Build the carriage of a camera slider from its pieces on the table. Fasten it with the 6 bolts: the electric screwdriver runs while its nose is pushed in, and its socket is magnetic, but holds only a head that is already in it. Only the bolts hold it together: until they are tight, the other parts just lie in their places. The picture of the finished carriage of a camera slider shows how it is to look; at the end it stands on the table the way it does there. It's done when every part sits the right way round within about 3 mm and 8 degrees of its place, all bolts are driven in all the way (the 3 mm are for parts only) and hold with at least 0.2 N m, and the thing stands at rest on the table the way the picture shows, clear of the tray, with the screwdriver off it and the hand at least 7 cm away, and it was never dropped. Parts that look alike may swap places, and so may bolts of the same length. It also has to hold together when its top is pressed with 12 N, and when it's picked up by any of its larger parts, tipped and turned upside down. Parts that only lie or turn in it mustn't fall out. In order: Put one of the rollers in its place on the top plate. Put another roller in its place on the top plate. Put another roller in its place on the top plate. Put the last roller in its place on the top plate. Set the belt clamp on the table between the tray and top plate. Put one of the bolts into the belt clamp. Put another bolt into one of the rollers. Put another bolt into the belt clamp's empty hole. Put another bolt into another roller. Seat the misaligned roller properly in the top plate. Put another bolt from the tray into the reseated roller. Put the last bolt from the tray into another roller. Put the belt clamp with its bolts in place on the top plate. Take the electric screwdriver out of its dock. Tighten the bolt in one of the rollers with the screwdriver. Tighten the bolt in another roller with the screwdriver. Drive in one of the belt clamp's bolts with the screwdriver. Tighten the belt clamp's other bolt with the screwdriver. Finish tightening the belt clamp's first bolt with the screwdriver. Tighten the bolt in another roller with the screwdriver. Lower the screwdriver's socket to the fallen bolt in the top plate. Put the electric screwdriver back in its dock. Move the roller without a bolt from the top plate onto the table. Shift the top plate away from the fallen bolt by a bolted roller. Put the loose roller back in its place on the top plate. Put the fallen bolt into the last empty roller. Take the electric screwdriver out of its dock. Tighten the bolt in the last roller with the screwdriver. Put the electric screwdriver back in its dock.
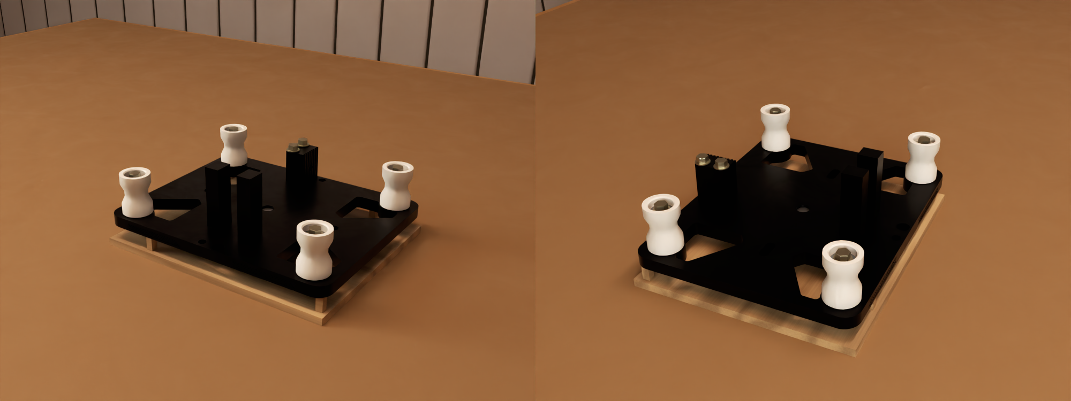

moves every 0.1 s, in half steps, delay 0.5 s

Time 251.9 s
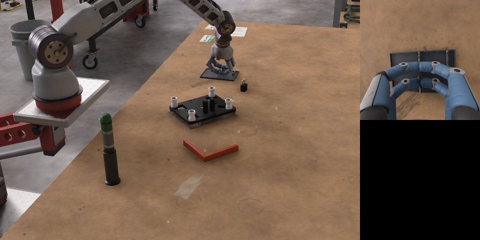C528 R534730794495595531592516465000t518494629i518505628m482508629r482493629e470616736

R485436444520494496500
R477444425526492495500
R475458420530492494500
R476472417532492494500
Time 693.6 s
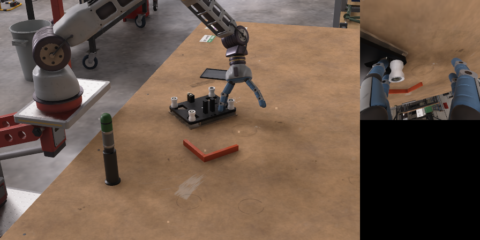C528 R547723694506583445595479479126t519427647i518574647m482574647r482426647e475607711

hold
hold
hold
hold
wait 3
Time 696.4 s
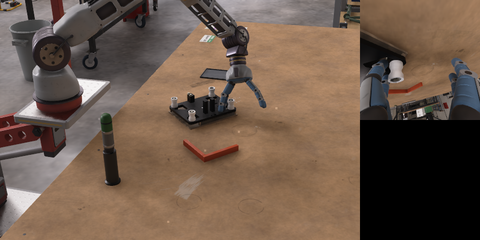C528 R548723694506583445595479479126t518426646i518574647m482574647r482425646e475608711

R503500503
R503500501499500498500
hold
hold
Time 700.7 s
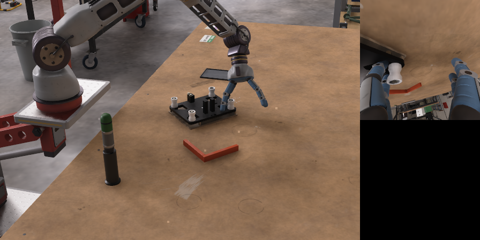C528 R549723695506583444595479479126t519426646i518574647m482574647r482426647e475609712

hold
hold
hold
hold
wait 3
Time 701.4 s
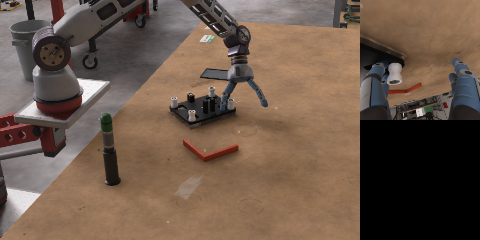C528 R549723695506583444595479479126t519426646i518574647m482574647r482426646e475609712

hold
hold
Rr500500501
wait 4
R498496501
R497488499r500500499
R496482495
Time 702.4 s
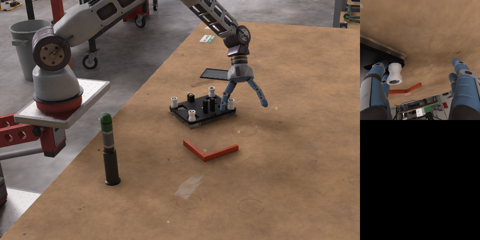C528 R549723695506583444595479479126t519426646i518574647m482574647r482426647e475609712

R497480491
R497482491
R496484493
R496490495
hold
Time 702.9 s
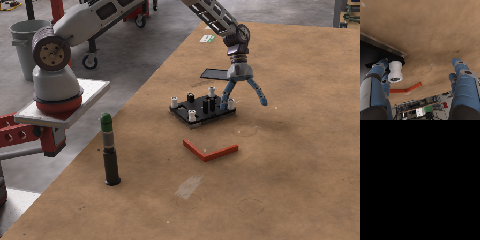C528 R548721695506583444595479479126t519426646i518574647m482574647r482427647e475607711

R500500500
hold
hold
hold
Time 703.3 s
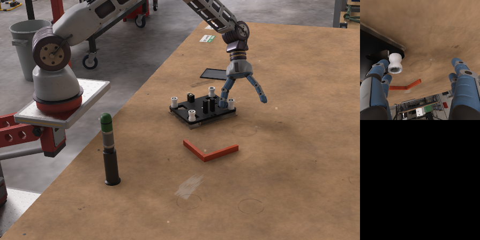C528 R548718693506583445595479479126t519426646i518574647m482574647r482426646e473605710

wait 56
R501504502496500501500
R504510505491500503500
R506516504
R505516503
R504512499
R502512499
hold
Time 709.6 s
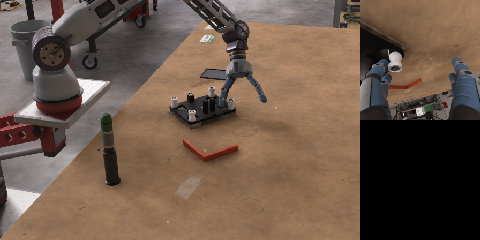C528 R548718693506582443595479479126t519426646i518574647m482574647r482426646e474607711

R500502500
hold
hold
hold
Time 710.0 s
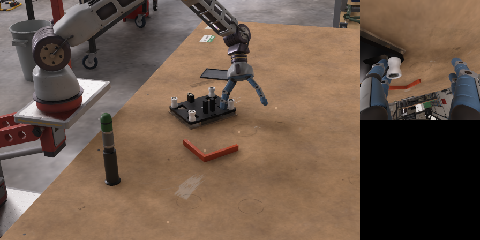C528 R549721694505581441596479480126t519426646i518574647m482574647r482426646e476609712

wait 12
R500502500
R500504500
R500506500
hold
R500502500
hold
hold
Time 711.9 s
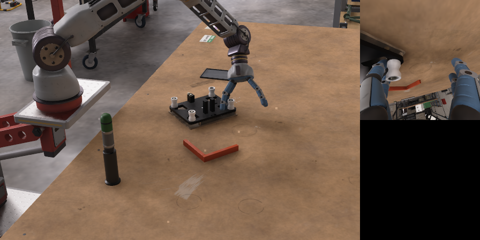C528 R549722694505581441596479480126t519426646i518574647m482574647r482426646e476610712

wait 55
R500502500
hold
R499502498
hold
Rt500499500
hold
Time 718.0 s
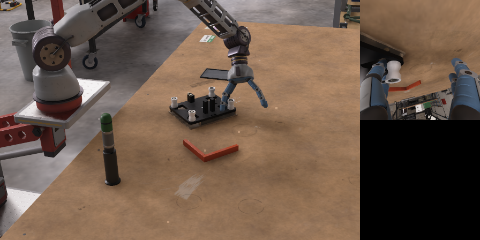C528 R549723694505581441596479480126t519426646i518574647m482574647r482426646e476610712

hold
hold
hold
Rt500501501
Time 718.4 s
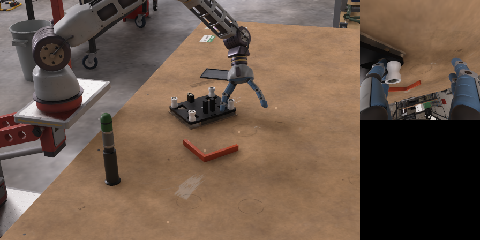C528 R548723693505581441596479480126t519426646i518574647m482574647r482426646e476610712

hold
hold
Rt500501500
hold
hold
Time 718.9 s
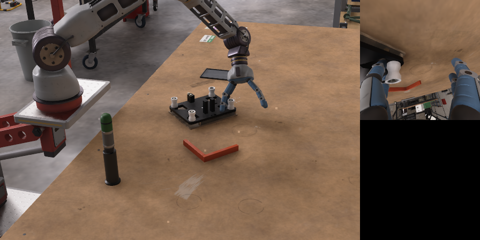C528 R548723693505581441596479480126t518425646i518574647m482574647r482426646e476610712

hold
hold
hold
hold
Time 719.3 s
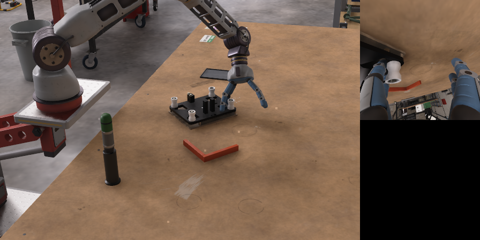C528 R548723693505581441596479480126t518426647i518574647m482574647r482426646e476610712

R498500501
R496502501
R496502501
hold
R498500501
R496500501
R497500503
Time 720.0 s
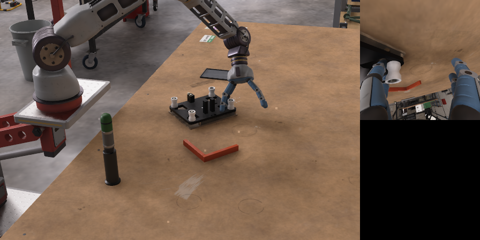C528 R548723694505581441596479480126t518426647i518574647m482574647r482426646e476610712

R497500503
hold
hold
hold
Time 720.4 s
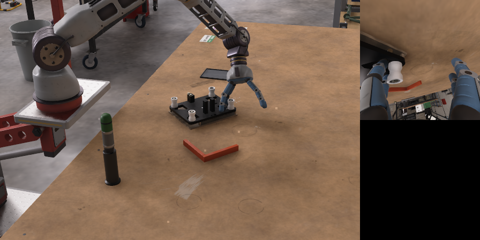C528 R548723694505581441596479480126t518426647i518574647m482574647r482426646e476610712

hold
hold
hold
hold
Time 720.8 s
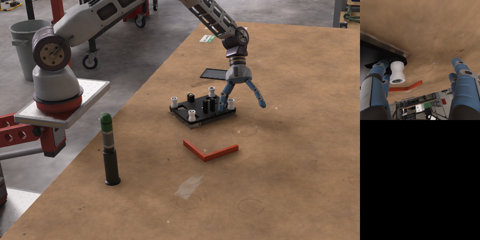C528 R547723694505581441596479480126t518426647i518574647m482574647r482426646e475609713

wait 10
R498494501
R497490499
R499484498
R501482496
R501478497t500499500
R502480499
R503486501
hold
R500500500
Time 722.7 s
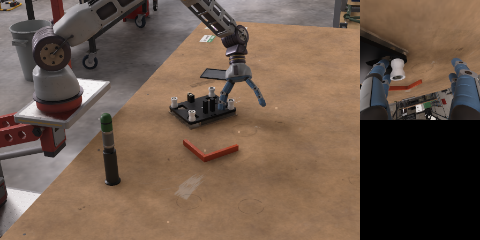C528 R547721694505581441596479480126t519427647i518574647m482574647r482426646e474607712

hold
hold
hold
hold
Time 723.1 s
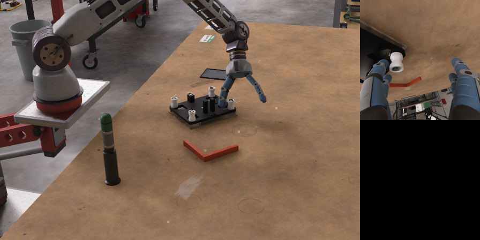C528 R547717694505581441596479480126t519426647i518574647m482574647r482426646e474606712

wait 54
R500492500
R501482502
R501470502
R502464499
R501460497
R500460500
R500472500
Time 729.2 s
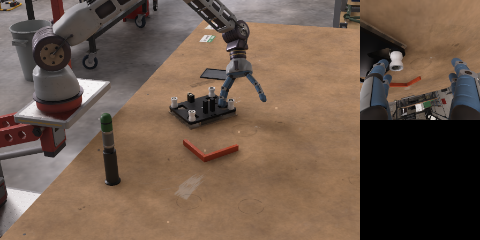C528 R547716694505581441596479480126t519426647i518574647m482574647r482426646e473605712

R500486500
hold
hold
hold
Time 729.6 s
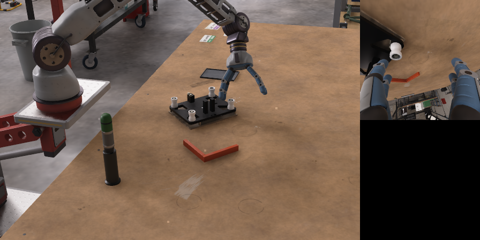C528 R547708694505581441596479480126t519426647i518574647m482574647r482426646e470601711

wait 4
R496496506501498502500t500504500i500496500m500497500r500504500
R488486515501496502500t500507500i500493500m500493500r500508500
R482484521501488504500t500510500i500490500m500490500r500510501
R482490521505476509500t500510499i500490499m500490499r500511500
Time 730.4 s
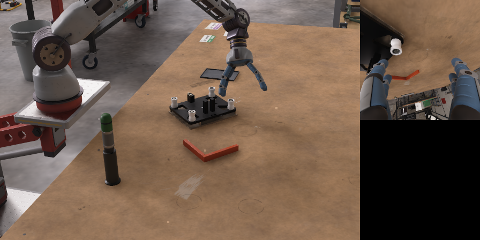C528 R547706694505581441596479480126t519426647i518574647m482574647r482426646e470600711

R486496520508468512500t500509500i500490500m500490500r500511500
R486496520508466512500t500507500i500489500m500490500r500511500
R486496520508466512500t500505500i500489500m500489500r500510500
R487498517509464514500t500505500i500489500m500489500r500511500
R486498515511464513500t500506500i500489500m500489500r500511500
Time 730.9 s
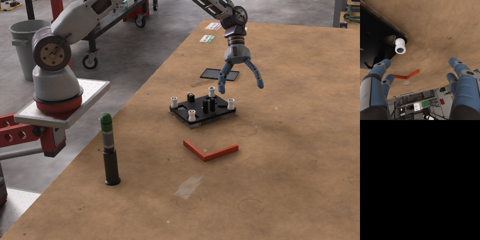C528 R545704697507581442597481486115t519435647i518565647m482565647r482435647e467596712

R487500517510466511500t500508500i500489500m500489500r500511500
R487502517508466512500t500508500i500488500m500489500r500511500
R487504519509464514500t500509500i500488500m500489500r500512500
R487500517508464512500t500509500i500488500m500488500r500512500
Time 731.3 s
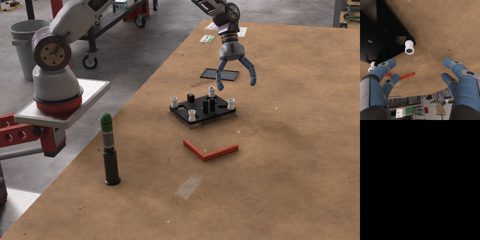C528 R542703701513585449599490509093t519444647i518552647m482553647r482448647e462591711

R489500518510464511500t500509500i500489500m500488500r500511500
R490500520510464511500t500509500i500495500m500495500r500505500
R490500520509466514500t500509500i500495500m500495500r500504500
R488500521509466514500t500510500
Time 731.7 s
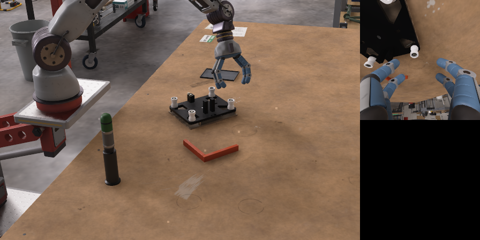C528 R540704705517589459594498534071t519452647i518539647m482540647r482461647e459587710

R488500521508464512500t500503499i500494499m500493499r500506499
R486500522510464511500t500511497i500482495m500481495r500518495
R487504523509466514500t500519494i500471489m500471489r500529489
R489506523509466514500i500476490m500476490r500524490
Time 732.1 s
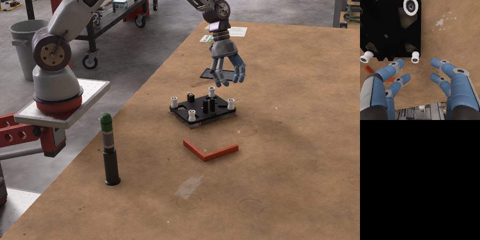C528 R537704709518593469582503557049t519464647i518529647m482529647r482471647e456584709

R489506525508464512500t500496503i500514504m500514504r500486504
R489504523510464511500t500488505
R486506522511464513500t500488504r500481506
R486506522509464514500
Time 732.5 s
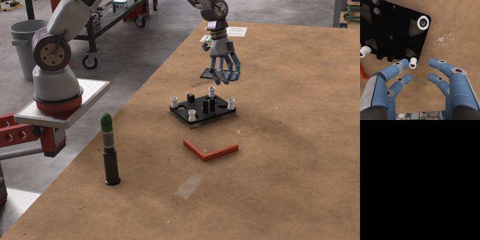C528 R534704714516596479565505576028t519474645i518518645m482518645r482482645e455582708

R486508522508464512500m500503500
R483510525508464512500
R481514525509466514500
R481522525508472510500
